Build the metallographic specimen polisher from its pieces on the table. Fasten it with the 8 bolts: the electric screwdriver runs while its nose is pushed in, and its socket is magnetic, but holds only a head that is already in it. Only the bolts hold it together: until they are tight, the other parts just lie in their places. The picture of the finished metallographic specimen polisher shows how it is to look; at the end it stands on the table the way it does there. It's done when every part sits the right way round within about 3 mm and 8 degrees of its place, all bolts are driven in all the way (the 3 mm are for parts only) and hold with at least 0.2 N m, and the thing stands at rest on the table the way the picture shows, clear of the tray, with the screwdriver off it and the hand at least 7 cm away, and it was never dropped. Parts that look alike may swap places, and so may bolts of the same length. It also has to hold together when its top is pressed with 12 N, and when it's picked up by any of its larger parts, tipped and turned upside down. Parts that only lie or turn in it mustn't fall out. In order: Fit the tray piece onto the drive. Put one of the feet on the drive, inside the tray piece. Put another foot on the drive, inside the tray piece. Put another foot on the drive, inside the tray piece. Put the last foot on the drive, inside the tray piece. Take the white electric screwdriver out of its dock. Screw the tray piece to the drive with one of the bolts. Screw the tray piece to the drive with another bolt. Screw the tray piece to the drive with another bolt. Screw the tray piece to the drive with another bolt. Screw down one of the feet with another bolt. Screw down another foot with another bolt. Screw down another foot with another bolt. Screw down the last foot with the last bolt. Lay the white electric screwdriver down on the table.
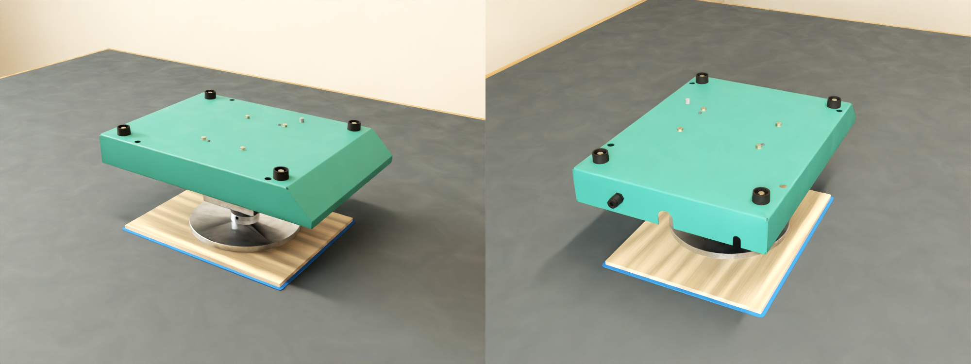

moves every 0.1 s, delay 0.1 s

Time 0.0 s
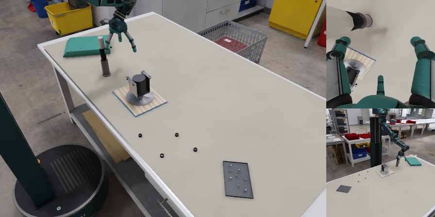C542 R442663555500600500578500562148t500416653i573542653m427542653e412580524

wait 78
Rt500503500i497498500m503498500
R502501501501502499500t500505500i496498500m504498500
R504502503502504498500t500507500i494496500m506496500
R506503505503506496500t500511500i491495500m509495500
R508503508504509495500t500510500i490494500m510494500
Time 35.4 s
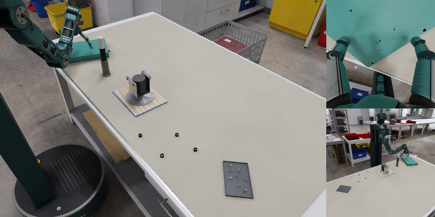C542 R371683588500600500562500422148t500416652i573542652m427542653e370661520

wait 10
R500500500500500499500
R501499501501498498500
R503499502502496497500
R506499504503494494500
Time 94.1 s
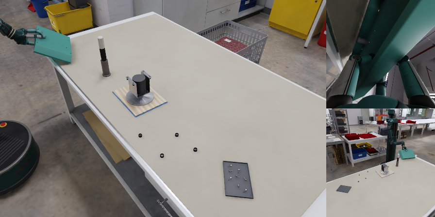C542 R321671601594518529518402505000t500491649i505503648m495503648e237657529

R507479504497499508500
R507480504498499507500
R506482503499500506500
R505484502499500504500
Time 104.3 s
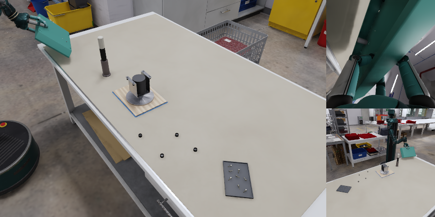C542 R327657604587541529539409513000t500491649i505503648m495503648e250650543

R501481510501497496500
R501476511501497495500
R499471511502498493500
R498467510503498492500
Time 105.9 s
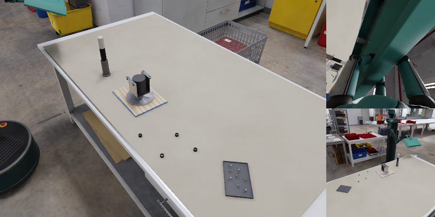C542 R320610611592504539504400501000t500491649i505503648m495503648e249644555

R498493498
hold
R499498499501500498500
hold
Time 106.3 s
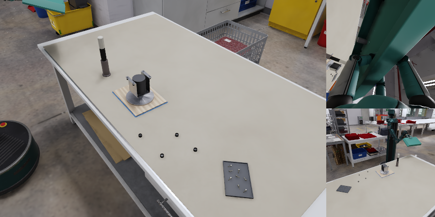C542 R320608611593502538502400500000t500491649i505503648m495503648e249643555

hold
hold
hold
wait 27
R500498498 B500500494
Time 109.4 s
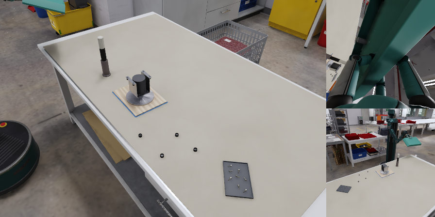C542 R320608611593501538502400499000t500491649i505503648m495503648e249644555

R505498492501502499500 B500500479
R513498482501504499500 B500500461
R518497473501506498500 B500500448
R516498473501506498500 B500500444
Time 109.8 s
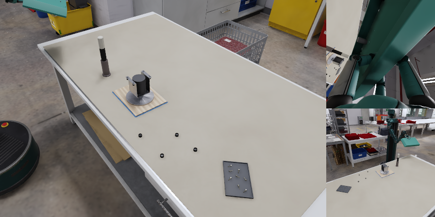C542 R330608597596502527502400499000t500491649i505503648m495503648e252644552

R508498483 B500500451
R498498500 B500500466
R489498519500497499500 B500500485
R485498530500494499500 B503500498
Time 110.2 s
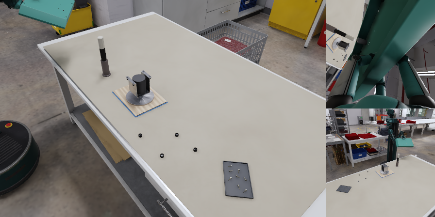C542 R341608575599501510501400498000t500491649i505503648m495503648e258644542

R486498529500493498500 B508500502
R491498517 B514500502
R498498504501498499500 B520500501
B526500500
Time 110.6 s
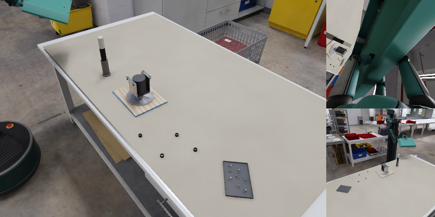C542 R339608584598501518501400499000t500491649i505503648m495503648e258644544

R501498498 B532500500
B537500500
B542500499
R500498498 B547500499
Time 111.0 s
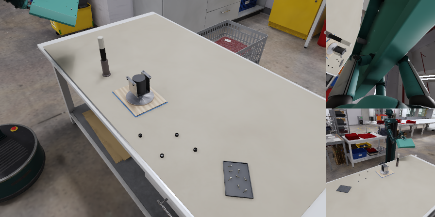C542 R352608576598502519502400499000t500491649i505503648m495503648e270643537

B552500499
B556500500
R500499499 B559500499
B562500499
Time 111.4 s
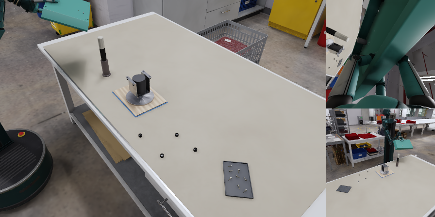C542 R371608562598502518502400499000t500491649i505503648m495503648e288644524

R499498499 B565500499
R500498499 B568500500
R500498499 B570500500
B572500499
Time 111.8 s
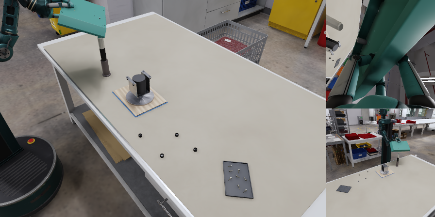C542 R395608546598502518502400499000t500491649i505503648m495503648e311644508

R500498498 B573500499
B573500499
B574500499
B573500499
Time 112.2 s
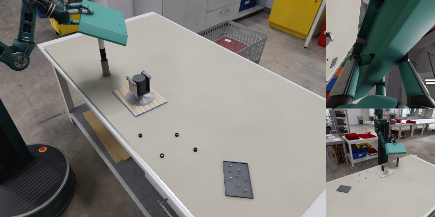C542 R422608528598502518502400499000t500491649i505503648m495503648e338644490

B573500500
R499498500 B571500500
B569500499
B567500499
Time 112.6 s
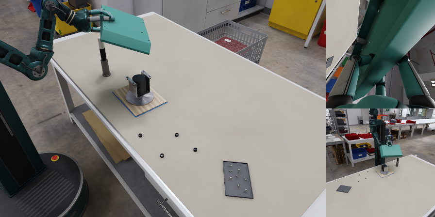C542 R448608510598502518502400499000t500491649i505503648m495503648e364644472

B564500499
B560500499
B557500499
B553500500
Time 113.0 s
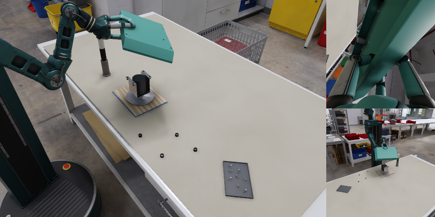C542 R471608494598502518502400499000t500491649i505503648m495503648e387644456

B549500500
B545500500
B539500500
B534500500
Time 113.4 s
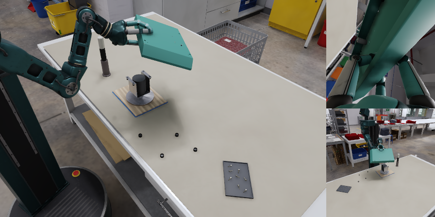C542 R489608482598502518502400499000t500491649i505503648m495503648e405644444

B529500500
B523500499
B517500499
B511500500
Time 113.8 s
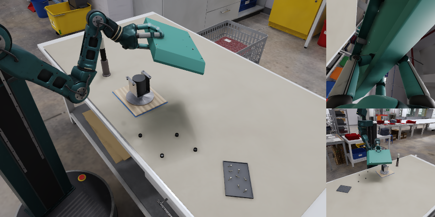C542 R498608475598502517502400499000t500491649i505503648m495503648e416644437

B505500501
R496497503500500498500 B501500507
R492497510500498498500 B500500522
R487498520500495498500 B500500541
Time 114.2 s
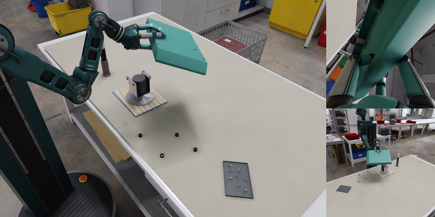C542 R498608476598501519502400499000t500491649i505503648m495503648e418644435

R483498527500494498500 B500500553
R483498524501494499500 B500500557
R488498513501496499500 B500500551
R498498499500500499500 B500500537
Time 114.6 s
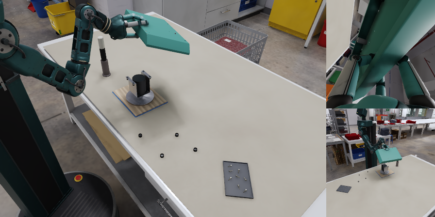C542 R479608505591502542502400499000t500491649i505503648m495503648e411643445

R511498485500504498500 B500500518
R521498475501506498500
R522498474501506499500
R515498482501504499500
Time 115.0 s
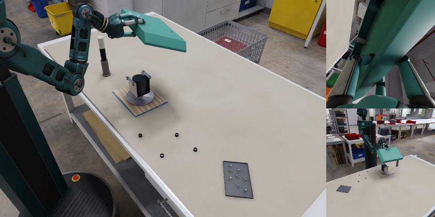C542 R479608504591501541502400500000t500491649i505503648m495503648e410643446

R506498492501502498500
hold
hold
hold
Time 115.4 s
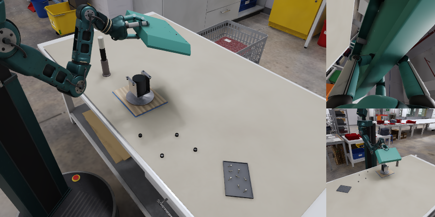C542 R482608501592501538501400500000t500491649i505503648m495503648e412644445

hold
hold
hold
hold
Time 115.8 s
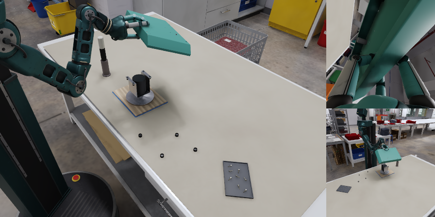C542 R482608501592501538502400499000t500491649i505503648m495503648e412644445

hold
hold
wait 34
R499500499
R499502499500500499500
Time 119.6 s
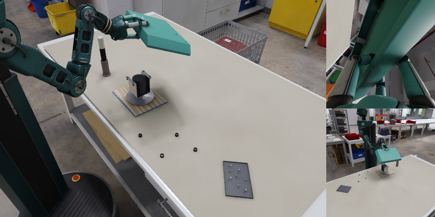C542 R482608501592501538502400499000t500491649i505503648m495503648e412644445

R499506500500500500500
R499510501500500501500
R498515501499499502500
R497519501499499502500
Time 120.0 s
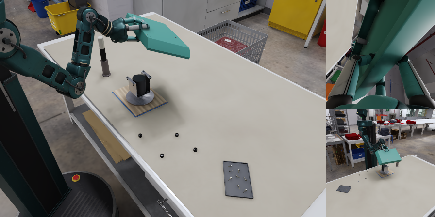C542 R482612501592504539504400501000t500491649i505503648m495503648e411644444

R495523501498500503500
R492527501498500504500
R489530500498499504500
R487532499498499504500
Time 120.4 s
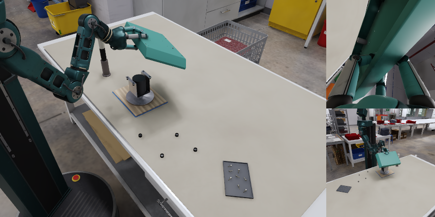C542 R480624502591512539511401505000t500491649i505503648m495503648e409647440

R485531498499499503500
R483529497
R483526495501499498500
R484524492501499496500
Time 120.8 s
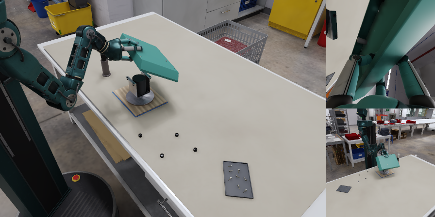C542 R473638501590517540515401507000t500491649i505503648m495503648e404652433

R486520491503499495500
R487516491504499493500
R488511491505498491500
R489508491505498490500
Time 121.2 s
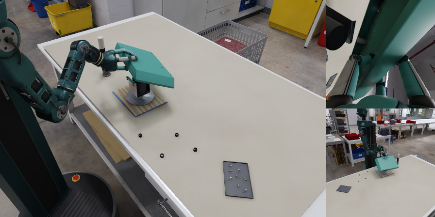C542 R468647498590509542508400503000t500491649i505503648m495503648e397656422

R491506492505498489500
R492506492506497489500
R493505492506497489500
R494504492506497489500
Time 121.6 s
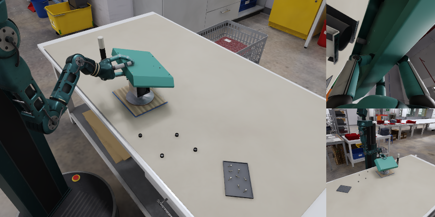C542 R464650494589493545494400496000t500491649i505503648m495503648e392659410

R494504491506497489500
R494505490506497489500
R493504490506497490500
R493504491506496490500
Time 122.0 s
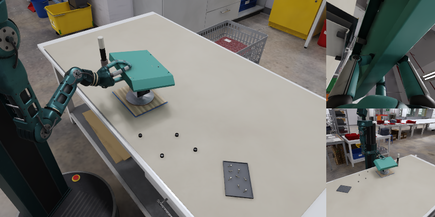C542 R461653491585477547481403488000t500491649i505503648m495503648e389659400

R493503492505496491500
R493503493504496493500
R494502494504496494500
R495502494503496495500
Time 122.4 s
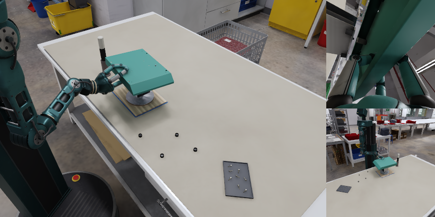C542 R458655488579466551472406481000t500491649i505503648m495503648e386659393

R496501496503497496500
R498500498
R499499499502500498500
hold
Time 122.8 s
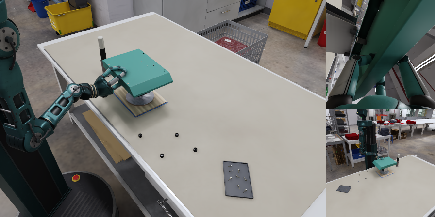C542 R457656486577463552470407478000t500491649i505503648m495503648e385659390

hold
hold
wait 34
R500499500
R500501500
